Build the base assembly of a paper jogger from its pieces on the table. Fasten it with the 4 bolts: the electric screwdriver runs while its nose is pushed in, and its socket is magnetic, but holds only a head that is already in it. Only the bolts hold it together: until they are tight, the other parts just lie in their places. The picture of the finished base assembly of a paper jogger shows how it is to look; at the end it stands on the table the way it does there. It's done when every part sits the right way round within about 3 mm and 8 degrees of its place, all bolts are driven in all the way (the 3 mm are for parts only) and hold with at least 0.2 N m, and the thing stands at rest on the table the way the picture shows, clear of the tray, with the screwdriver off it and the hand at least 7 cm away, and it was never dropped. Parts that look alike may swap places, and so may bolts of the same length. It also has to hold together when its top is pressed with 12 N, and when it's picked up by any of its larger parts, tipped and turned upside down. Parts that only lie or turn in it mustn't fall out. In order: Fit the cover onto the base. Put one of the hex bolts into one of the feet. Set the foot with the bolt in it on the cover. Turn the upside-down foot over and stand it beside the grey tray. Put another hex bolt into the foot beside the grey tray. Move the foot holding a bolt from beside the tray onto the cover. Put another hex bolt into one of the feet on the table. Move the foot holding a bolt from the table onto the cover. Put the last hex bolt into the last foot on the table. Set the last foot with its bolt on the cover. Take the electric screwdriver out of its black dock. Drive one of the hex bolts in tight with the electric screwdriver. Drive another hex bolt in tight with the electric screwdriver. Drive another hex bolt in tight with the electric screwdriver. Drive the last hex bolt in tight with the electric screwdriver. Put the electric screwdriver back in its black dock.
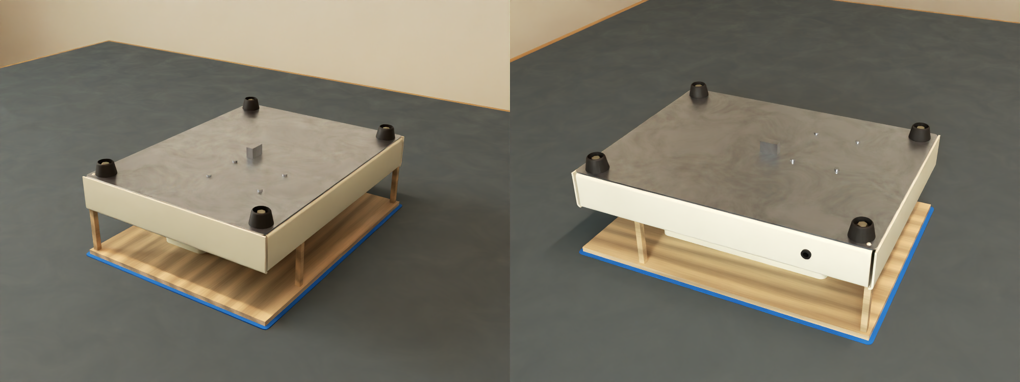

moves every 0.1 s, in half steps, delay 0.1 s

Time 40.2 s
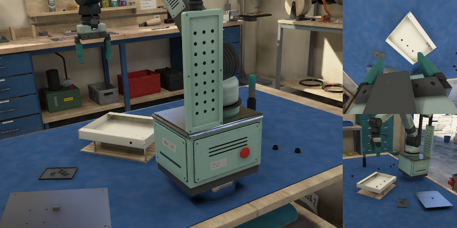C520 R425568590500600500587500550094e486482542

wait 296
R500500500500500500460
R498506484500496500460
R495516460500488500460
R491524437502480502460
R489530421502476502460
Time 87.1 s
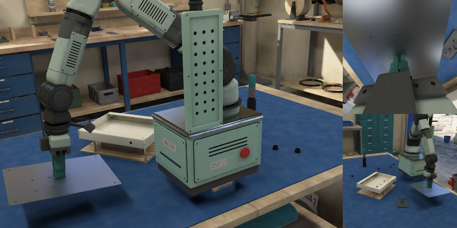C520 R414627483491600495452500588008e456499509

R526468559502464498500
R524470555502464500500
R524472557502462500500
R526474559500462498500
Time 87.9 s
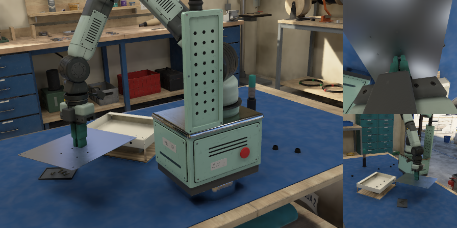C520 R425616509496600494412500547008e469491537

R519480564502464500500
R519484566502462500500
R521486566502464498500
R523488567502464498500
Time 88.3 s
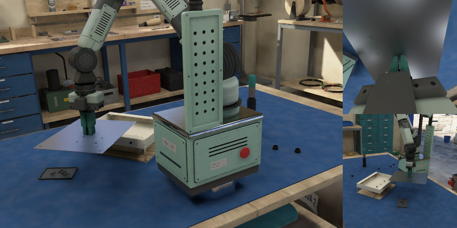C520 R429612523498600494402499521008e477490548

R521492566500464500500
R523494567502462500500
R525496567502462500500
R525498565502464502500
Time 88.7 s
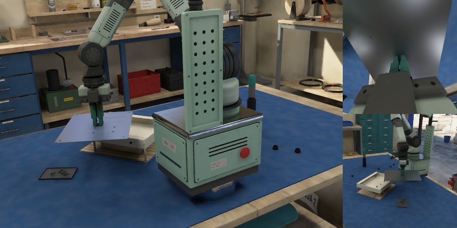C520 R434611537500600495400500492008e485491558

R525498565500464502500
R525498567502464500500
R524498569502464500500e542516543
R521498568502462500500
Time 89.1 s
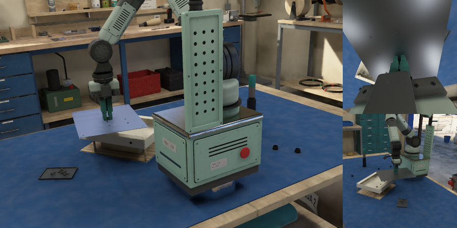C520 R439611552501600497406500465008e493493566

R521496568502462500500
R517494568502464502500
R515494567500464502500
R517498564500464502500
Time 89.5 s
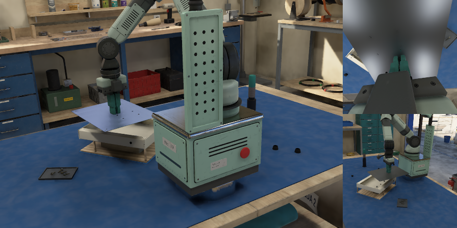C520 R444611566501600498420500439008e502496574

R519504566502464502500
R517510564502464502500
R517518562502464500500
R515530548500466500500
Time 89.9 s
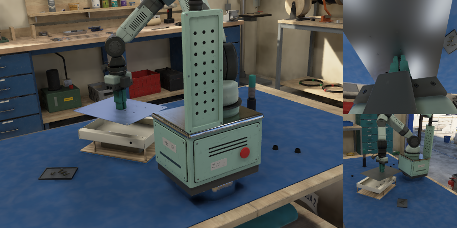C520 R447612581500600500441500419008e510502581

R511540533500472500500
R504544514
R500544500
R500544498
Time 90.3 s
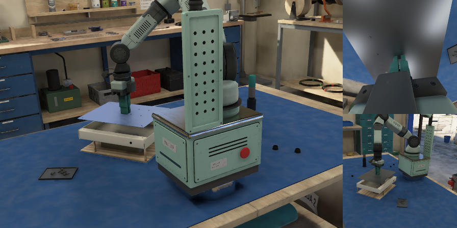C520 R449621588500600500457500410008e511509587

R500536500
R500518500
hold
hold
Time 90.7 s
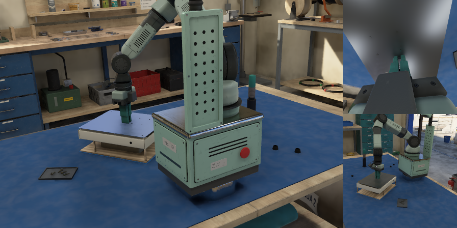C520 R449629588500600500457500410008e508514589

hold
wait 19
R498500500
R498504500502498500500
R500506500
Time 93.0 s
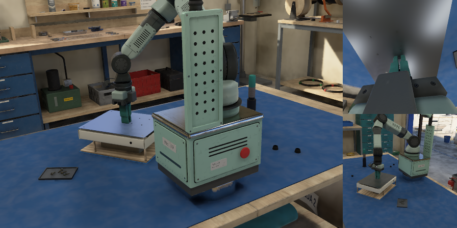C520 R449629588500600500457500410008e508514589

R500504500
R500502500
R500502500
R498502500
